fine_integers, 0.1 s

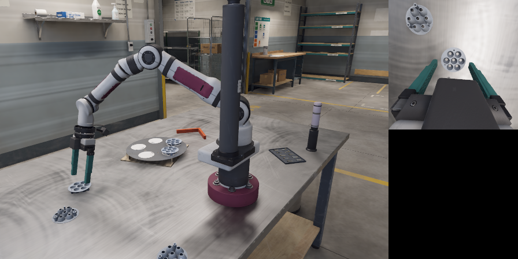R 420 313 52, 0 25 -97, 100 -1 0, 80. Camera -425 704 510, 61 -72 -33, -77 -64 -1
41980,31306,5200,-20952,-20757,-2605,8000

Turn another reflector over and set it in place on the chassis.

42020,31808,4819,-21879,-21768,-822,8000
